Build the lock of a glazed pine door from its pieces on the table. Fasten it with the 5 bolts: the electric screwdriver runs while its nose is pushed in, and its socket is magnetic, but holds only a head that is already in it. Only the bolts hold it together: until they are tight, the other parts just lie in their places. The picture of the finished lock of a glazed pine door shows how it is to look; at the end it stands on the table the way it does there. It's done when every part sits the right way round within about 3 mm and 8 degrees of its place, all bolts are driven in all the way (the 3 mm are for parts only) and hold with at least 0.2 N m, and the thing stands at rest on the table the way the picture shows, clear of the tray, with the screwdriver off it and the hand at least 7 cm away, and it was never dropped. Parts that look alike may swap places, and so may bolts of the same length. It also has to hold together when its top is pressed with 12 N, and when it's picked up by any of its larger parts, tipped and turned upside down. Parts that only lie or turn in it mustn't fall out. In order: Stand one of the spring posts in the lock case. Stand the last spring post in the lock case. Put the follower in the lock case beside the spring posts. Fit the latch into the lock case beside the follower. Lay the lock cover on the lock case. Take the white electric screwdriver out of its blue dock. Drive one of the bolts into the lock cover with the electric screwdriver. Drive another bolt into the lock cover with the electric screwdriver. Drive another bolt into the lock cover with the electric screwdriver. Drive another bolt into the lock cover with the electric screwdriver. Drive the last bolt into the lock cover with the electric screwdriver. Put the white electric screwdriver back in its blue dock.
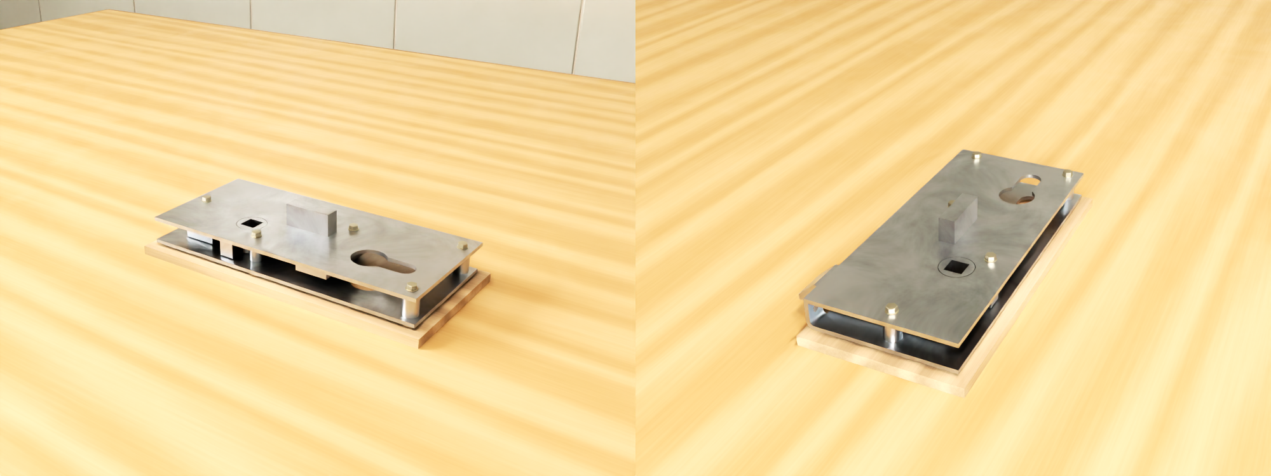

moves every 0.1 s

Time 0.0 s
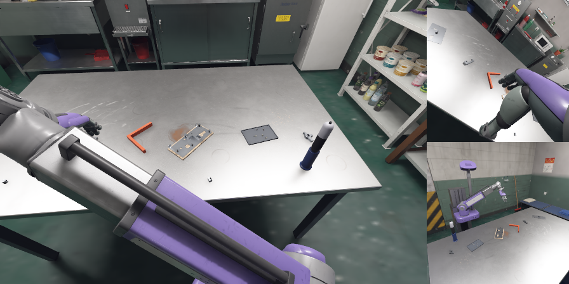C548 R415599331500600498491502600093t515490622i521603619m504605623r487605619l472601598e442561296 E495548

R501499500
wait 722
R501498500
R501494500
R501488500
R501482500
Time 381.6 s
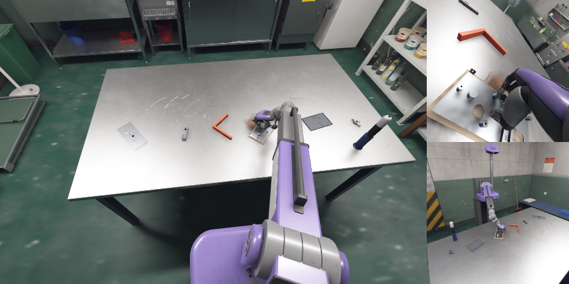C555 R566721430503600503422501563000t518536604i519559604m507533570r492529564l483531557e581662391 E494555

R500500500503500497500
R499500500503499497500
hold
R500501500502500498500t499502499i501495498
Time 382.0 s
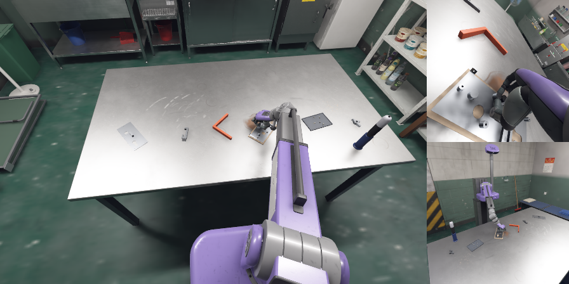C555 R566721430506600506422501563000t517536604i519559604m507533570r492529564l483531557e579662389 E494555

Rt500501499i500498499r500500499
Rt501500500i500501500r500500499l500500499
Rt500499500r499500500l500500499
Rt500498500i500501500r499500500l500500501
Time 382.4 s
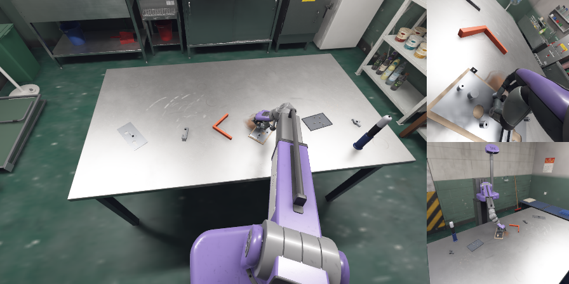C555 R566721430507599507422501563000t518535604i519561604m507533570r492529564l483531556e579662389 E494555

Ri500501500r500500501l500500501
Rt500497500i500502500r501500500
Rt499494501i499505501m500500503r500500502l500500502
Rt499494501m500501510r500500505l500500508
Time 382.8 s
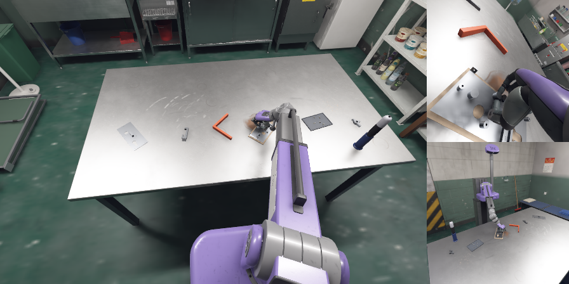C555 R566721430507599507422501563003t518531604i518564604m507533571r492529566l483531557e579662389 E494555

Rt499494501m500501511r499501509l500500505
Rm500500508l500501507
Rt499498500m500501506r499502506l500500503
Rm500501503r499502505l500501508
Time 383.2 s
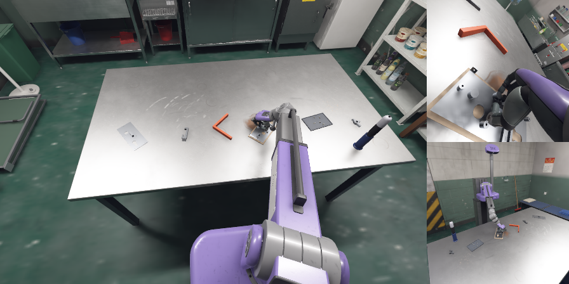C555 R566721430507599507422501563009t518526604i518566605m507533582r491530575l483531565e579662389 E494555

R500498500t499501499m500501503
R500496500m500501503l500500504
R500490501t499502499m500501502l500501502
R501483502m500501502
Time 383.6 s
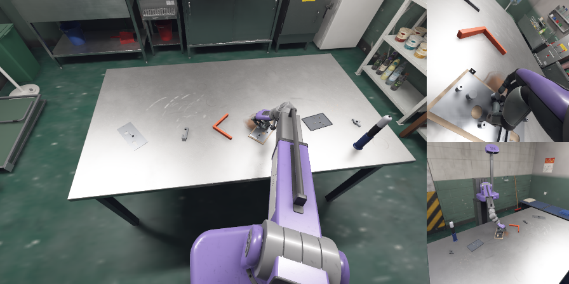C555 R566719431507599507422501563008t518528604i518566605m507535585r491532579l482532570e579661389 E494555

R502478504t499502499m499502501
R502476504t500501500
R502478504m500501501
R502483503l500500501
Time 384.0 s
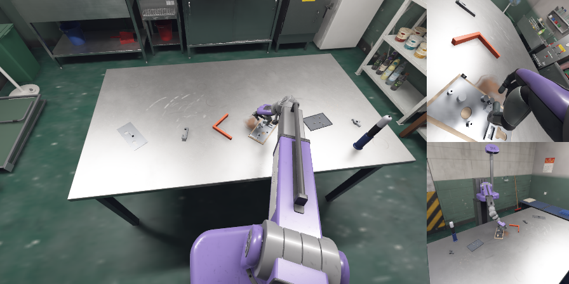C555 R566711432507599507422501563007t517529603i518566605m506536586r491532579l482532570e579654390 E494555

R502490502
Rt500500501
R500499499
hold
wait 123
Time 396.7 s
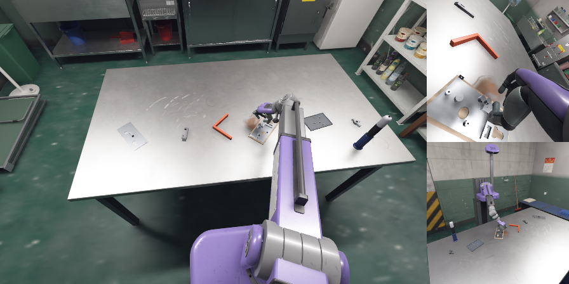C555 R567709433507599507422501563007t517529604i518566605m507536587r491532579l482532570e579652391 E494555

R500501499499499501500
R499504498499498501500
R498508496498497503500
R497511494497496504500
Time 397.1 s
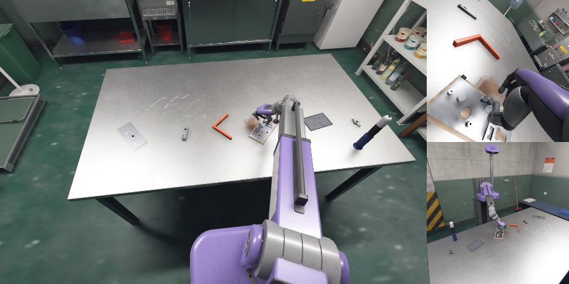C555 R566712432505600506421501561007t517529604i518566605m507536587r491532579l482532570e580654391 E494555

R497514494496495504500
R497515494495494504500
R497514495
R498512496498497502500
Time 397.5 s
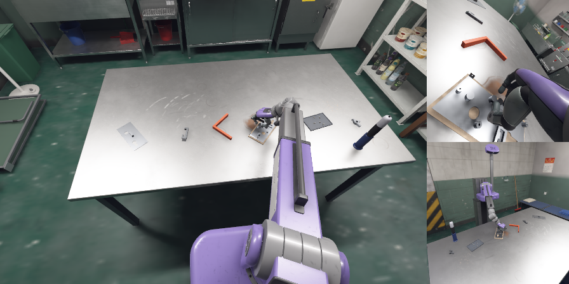C555 R565717430500600501417500556007t517529604i518566605m507536587r491532579l482532570e582659393 E494555

R498509497499499501500
R499507499
R500505499
R501503499
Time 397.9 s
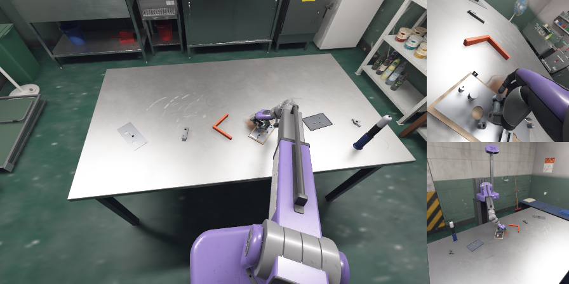C555 R564720430500600500417500555007t517529604i518566605m507536587r491532579l482532570e582662394 E494555

R501501498
hold
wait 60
Rt500504500i500496500
Rt500505500
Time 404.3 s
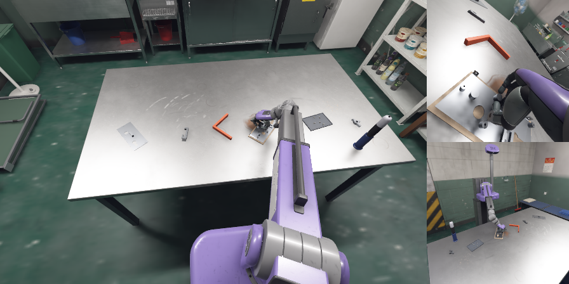C555 R565720429500600500417500555005t517531604i518564605m507536587r491532579l482532570e582662394 E494555

Ri501495499
Ri501495499
Ri501495499
Rt501499500i500499500
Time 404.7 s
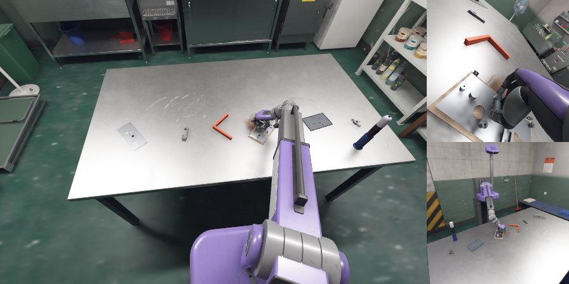C555 R565720429500600500417500555000t517533605i519560605m507536587r491532579l482532570e582662394 E494555

Rt501500498i500498499m500500499r500499498l500500499
Rt501503497i501497498m500498496r501499496l501499497
Rl502499496
Rt500505498i501495497m500498496r500499496l502500496
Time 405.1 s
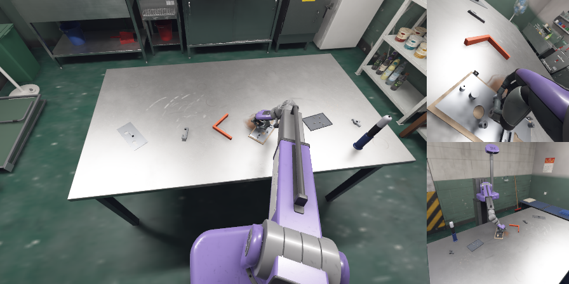C555 R565720429500600500417500555000t518534603i519560604m507534583r492531576l483531567e582662394 E494555

Rm500498496r500499496l502500496
Rm500498496r500499496l501499496
Rm500499496r500499496l501499496
Rm500499496r500499496l500499496
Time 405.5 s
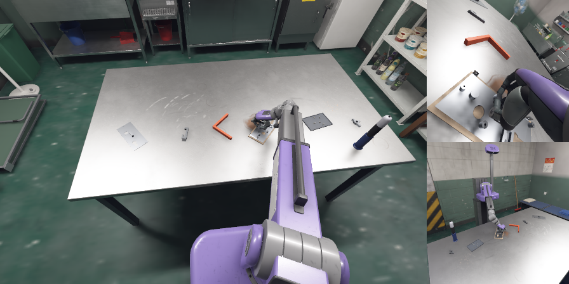C555 R565720429500600500417500555000t518535604i519559604m507533578r492530571l484530561e582662394 E494555

Rm500499496r500499496
Rm500499496r500499496l500500498
Rm500499496r500499496l500501498
Rm500500497r500500496
Rm500500497r500500496l500501499
hold
Rm500501498r500500497
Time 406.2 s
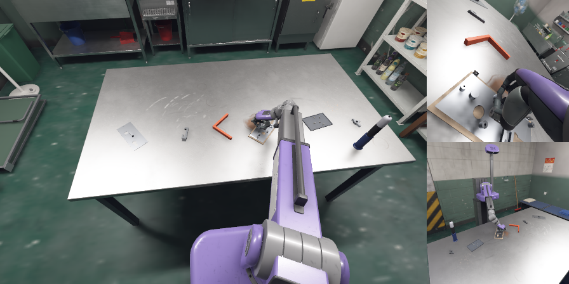C555 R565720429500600500417500555000t518535604i519560604m507532571r492529565l483531557e582662394 E494555

R500499499m500501498
Ri501494497
hold
R500498499500501500500
R501497499500502500500
R501497499501504500500
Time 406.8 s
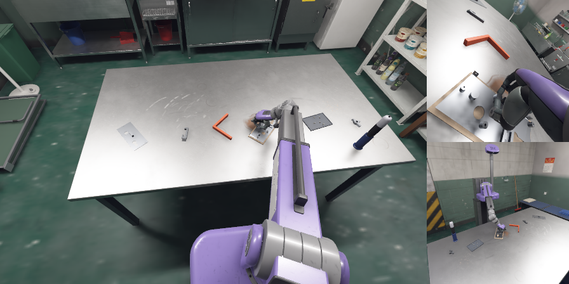C555 R565720429500600500418500557000t518535604i519560604m507533570r492529565l483531557e582662393 E494555

R501498499501505500500
R501498499501505500500
R501498500501506500500
R502498500501506499500
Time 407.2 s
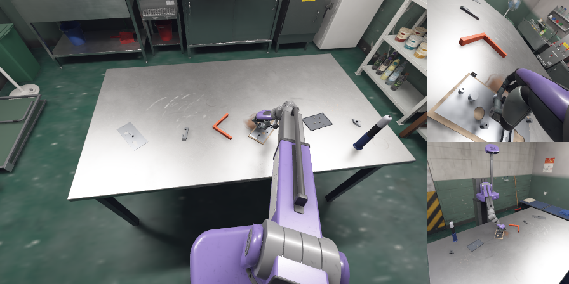C555 R565719429500600501422499563000t518535604i519560604m507533570r492529565l483531557e582662391 E494555

R502498499501506499500
R502498499501505500500
R501499499500504500500
R501499500500503500500t499503498
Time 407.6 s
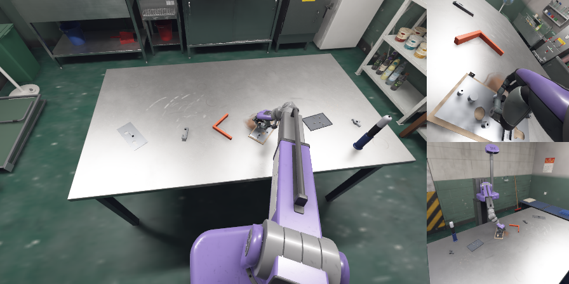C555 R566719429500600501426499567000t518535604i519560604m507533570r492529565l483531557e581661389 E494555

hold
hold
hold
hold
hold
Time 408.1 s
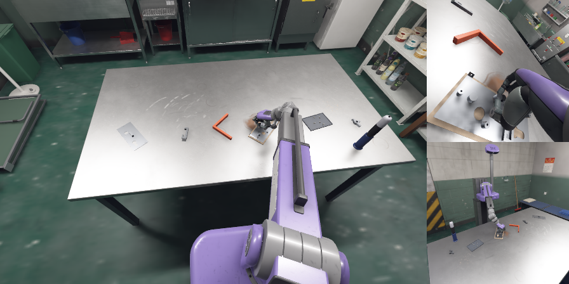C555 R566719429500600502427499568000t517535604i519559604m507533570r492529565l483531557e581661389 E494555

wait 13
Ri501495498
hold
Rt501503497
hold
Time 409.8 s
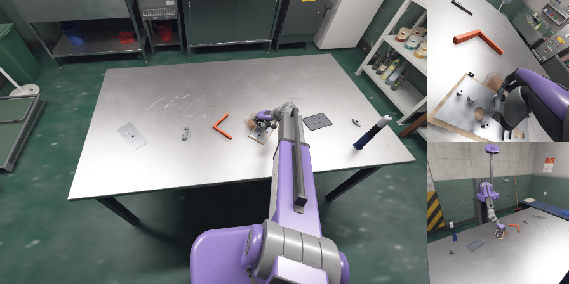C555 R566719429500600502427499568000t518535604i519560604m507533570r492529565l483531557e581661389 E494555

hold
hold
hold
hold
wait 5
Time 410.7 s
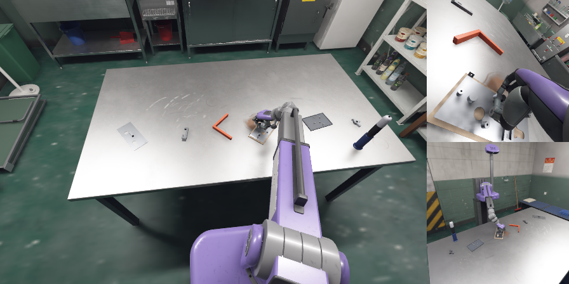C555 R566719429500600502427499568000t518535604i519560604m507533570r492529565l483531556e581661389 E494555

Rt499503498
hold
hold
hold
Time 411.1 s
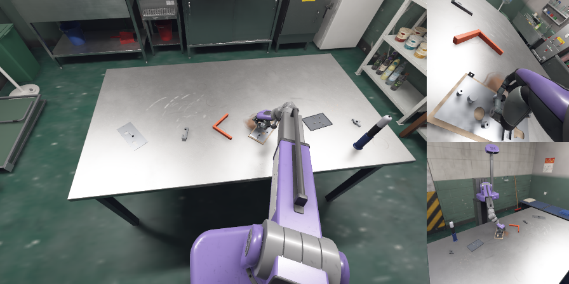C555 R566719429500600502427499568000t517535604i519560604m507533570r492529565l483531557e581661389 E494555

hold
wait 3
Rt501503498
hold
hold
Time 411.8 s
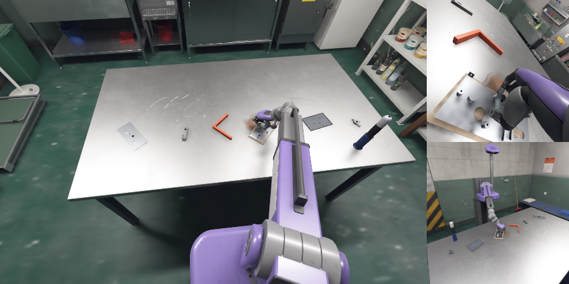C555 R566719429500600502427499568000t518535604i519560604m507533570r492529565l483531556e581661389 E494555

hold
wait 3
Ri501494497
hold
hold
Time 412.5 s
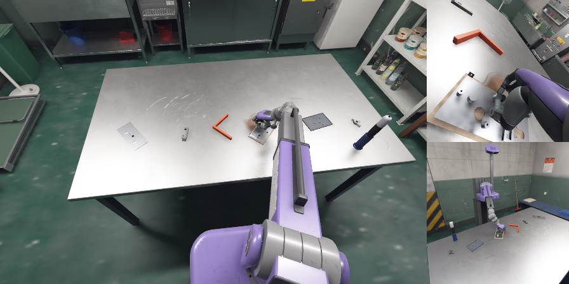C555 R566719429500600502427499568000t518535604i519559604m507533570r492529565l483531557e581661389 E494555

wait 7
R500500499
R500501499499500500500
hold
R499501500498500500500
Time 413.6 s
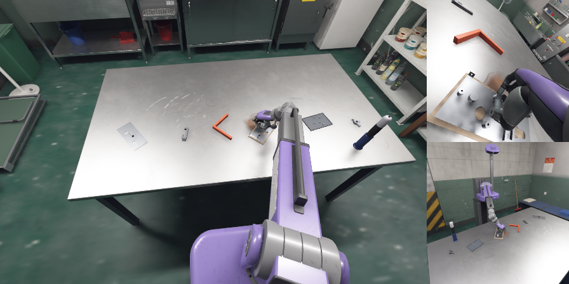C555 R566720429500600501427500568000t518535604i520559604m507533570r492529565l483531557e581662389 E494555

R499501500
R499502500
R500502500
hold
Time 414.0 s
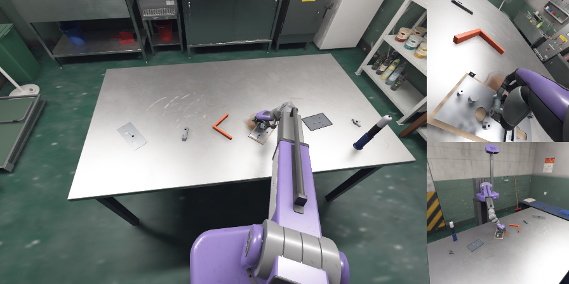C555 R565721429500600499427501568000t518535604i520559604m507533570r492529565l483531556e580662390 E494555

R500501500
hold
hold
hold
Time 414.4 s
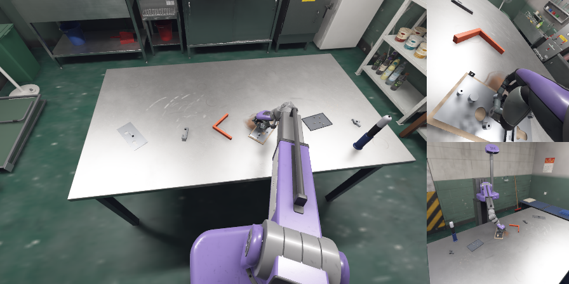C555 R565721430500600499427501568000t518535604i520559604m507533570r492529565l483531557e580663390 E494555

hold
hold
Ri500495498
hold
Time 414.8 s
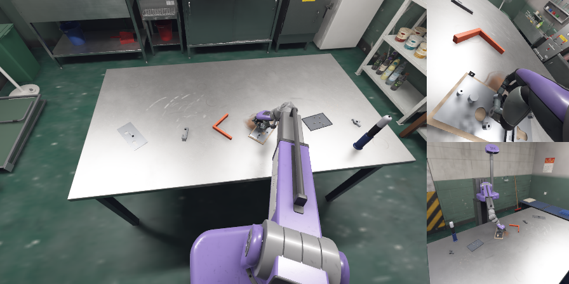C555 R565721430500600499427501568000t518535604i519559604m507533570r492529565l483531556e580663390 E494555

hold
Rt500504497
hold
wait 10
Rt499504497
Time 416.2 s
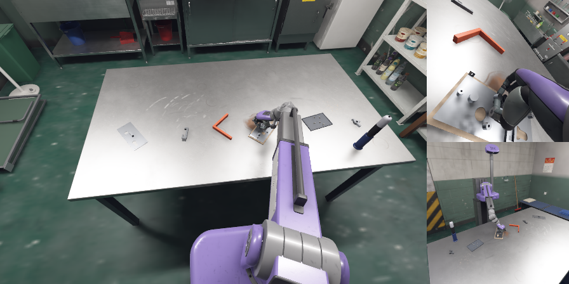C555 R565721430500600499427501568000t518535604i519559604m507533570r492529565l483531556e580663390 E494555

hold
hold
hold
hold
hold
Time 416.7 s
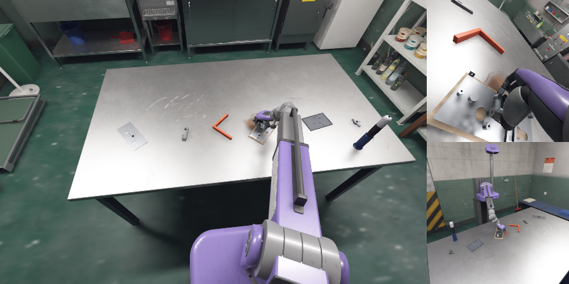C555 R565721430500600499427501568000t517535604i519559604m507533570r492529565l483531557e580663390 E494555

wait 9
Ri501496498
hold
Rt500504496
hold
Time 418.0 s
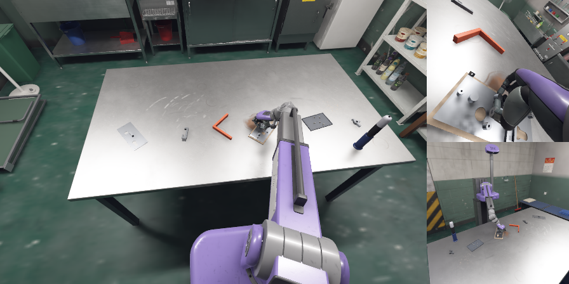C555 R565721430500600499427501568000t517535604i519559604m507533570r492529565l483531557e580663390 E494555

hold
hold
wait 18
R500499500
R500498500500500499500
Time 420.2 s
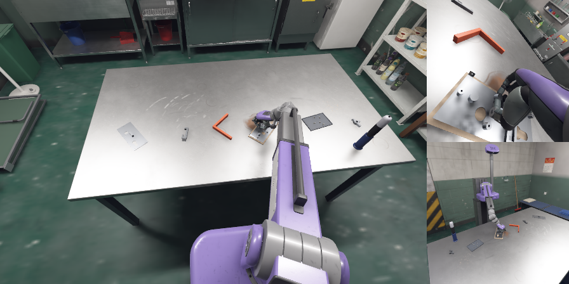C555 R565721430500600499427501568000t517535604i519559604m507533570r492529565l483531557e580663390 E494555

R501498500501500498500
R501498499502500498500
R501498499503500497500
R500498499503500497500
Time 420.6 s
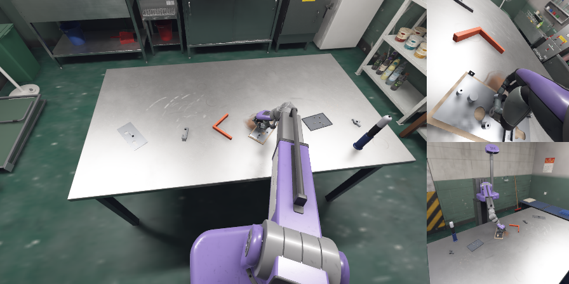C555 R566721430503600501427501568000t517535604i519559604m507533570r492529565l483531557e580662389 E494555

R500499499503500496500
R501499499503500496500
R500499499503500496500i500496499
R500499500503500496500
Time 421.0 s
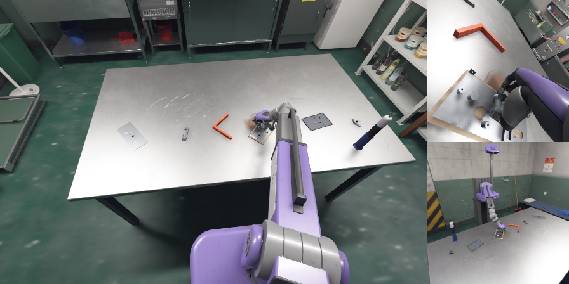C555 R566721430508600505427502568000t517535604i519559604m507533570r492529565l483531557e578661388 E494555

R499499500503500496500
R500499500503499496500i501495498
R499498499503499497500
R499499499503500497500
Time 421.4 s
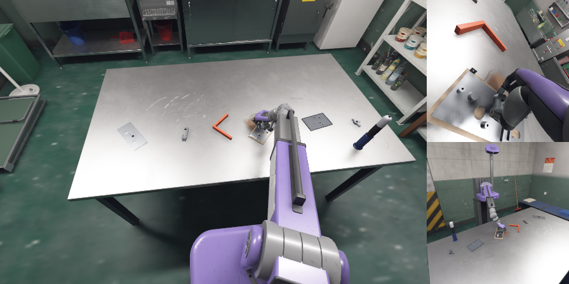C555 R566721430513599509426504568000t518535604i519560605m507533570r492529565l483531556e576661386 E494555

hold
R500500499
hold
R501501499
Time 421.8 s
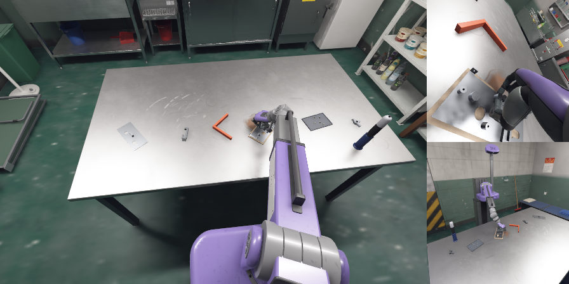C555 R566721430515598510427504568000t518535604i519560605m507533570r492529565l483531557e574661385 E494555

hold
R500501499
hold
hold
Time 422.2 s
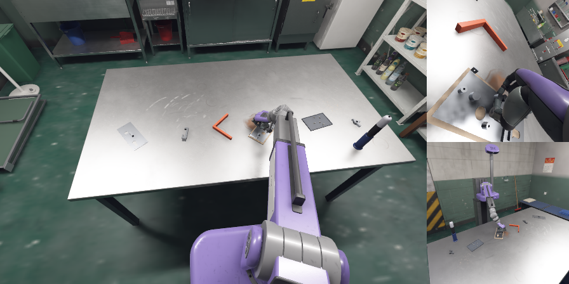C555 R566721430515598510427504568000t518535604i519560604m507533570r492529565l483531557e575662385 E494555

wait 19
R500501499
Rt500502498i501497499r500500499
Rt500501500i500499500r500500499l501500500
Rt500499500i500501500r499500500l500500499
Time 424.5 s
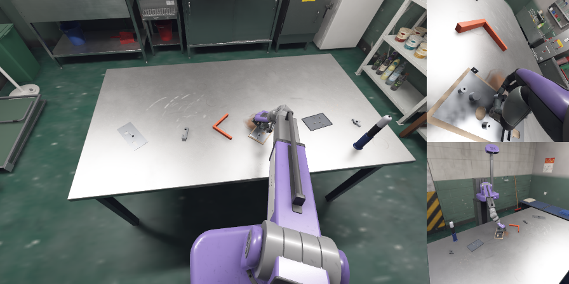C555 R566721430514598510427504568000t518535604i519560604m507533570r492529565l483531556e575662385 E494555

Rr499500500l499500500
Rt500499500i500502501r500500499l500500501
Rt500498500r501500500l500500501
Rt500495500i499506502
